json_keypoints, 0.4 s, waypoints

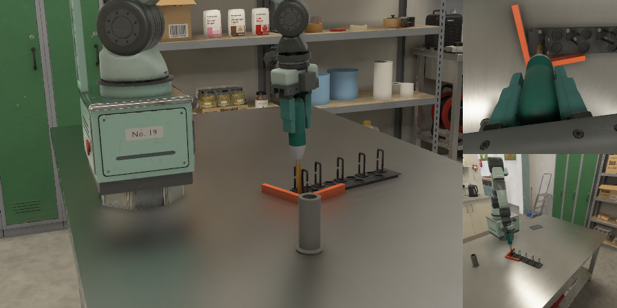R 314 -159 166, 6 3 -100, 92 39 6, 36. Camera -203 -1332 449, 29 92 -26, 95 -31 -3
{"arm": {"points": [307.1, -162.4, 285.8, 288.0, -169.7, 164.3, 339.4, -148.1, 167.8]}}

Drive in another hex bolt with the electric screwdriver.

{"arm": {"points": [304.5, -171.3, 285.6, 290.8, -172.9, 164.2, 332.9, -155.3, 167.9]}}
